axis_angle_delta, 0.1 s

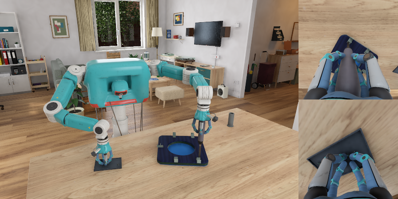R 447 -164 15, 0 0 -100, -99 -12 0, 14, tips 0 -14 123, 13 0 123, 0 14 123, -14 0 123. L 610 332 199, -1 0 -100, 82 -57 -1, 22, tips 0 17 122, 18 0 122, 0 -18 122, -17 0 122. Base. Camera 1446 -210 703, -91 28 -32, 30 95 -2

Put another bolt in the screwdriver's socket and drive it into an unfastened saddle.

right position: 0.0 0.0 0.0; gripper: 1.4; thumb: 0.0 0.0 0.0; index: 0.1 0.0 -0.1; middle: 0.0 0.0 -0.1; ring: 0.0 0.0 0.0
left position: 0.0 0.2 0.0; rotation: -0.31 0.91 -0.26 0.1; gripper: 0.7; thumb: 0.0 -3.0 -2.2; index: -4.2 -0.4 -3.9; middle: 0.0 4.3 -4.4; ring: 4.2 -0.4 -3.9
base: 0.0 0.0 0.0
